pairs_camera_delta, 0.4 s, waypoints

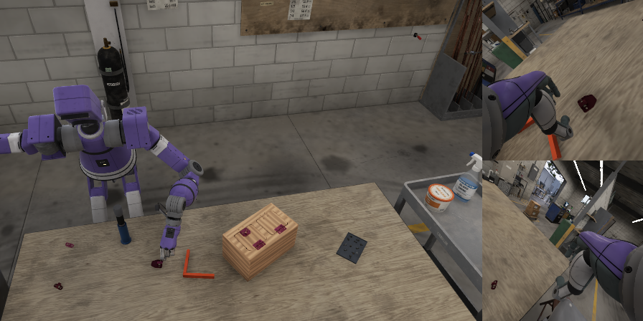R -907 244 1255, 19 89 41, 60 22 -77, 30, tips 16 16 107, 16 78 108, 6 43 75, -10 40 66. L -313 392 1562, -8 75 66, 13 -64 75, 30, tips 16 -16 107, 16 -78 107, 6 -43 74, -10 -40 66. Base. Camera 1386, 3 -76 -64

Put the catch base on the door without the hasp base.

R: grip=+1 thumb thumb_x=+0 thumb_y=+0 thumb_z=+0 index index_x=+0 index_y=+0 index_z=+0 middle middle_x=+0 middle_y=+0 middle_z=+0 ring ring_x=+0 ring_y=+0 ring_z=+0 | L: position x=-5 y=+20 z=+18 rotation rx=-0.2 ry=+0.0 rz=-0.2 grip=+1 thumb thumb_x=+0 thumb_y=+0 thumb_z=+0 index index_x=+0 index_y=+0 index_z=+0 middle middle_x=+0 middle_y=+0 middle_z=+0 ring ring_x=+0 ring_y=-1 ring_z=+0 | base forward=+0 left=+0 turn_left=+0.0
